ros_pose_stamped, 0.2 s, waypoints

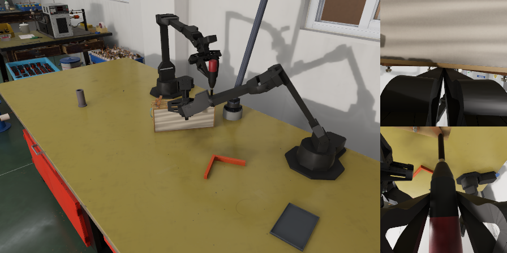R 170 6 263, 16 73 -67, -97 23 2, 35. L 272 -65 135, -57 -76 -31, 80 -60 -1, 0. Camera 1002 781 664, -58 -64 -50, -74 67 1
right_pose: {position: {x: 0.1703, y: 0.0056, z: 0.2630}, orientation: {x: -0.564, y: 0.719, z: 0.259, w: 0.314}}
right_gripper: {position: 0.0355}
left_pose: {position: {x: 0.2724, y: -0.0653, z: 0.1346}, orientation: {x: 0.723, y: 0.366, z: -0.527, w: 0.257}}
left_gripper: {position: 0.0000}

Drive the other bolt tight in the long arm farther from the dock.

right_pose: {position: {x: 0.1703, y: 0.0056, z: 0.2630}, orientation: {x: -0.563, y: 0.719, z: 0.260, w: 0.315}}
right_gripper: {position: 0.0255}
left_pose: {position: {x: 0.2727, y: -0.0652, z: 0.1346}, orientation: {x: 0.723, y: 0.366, z: -0.526, w: 0.258}}
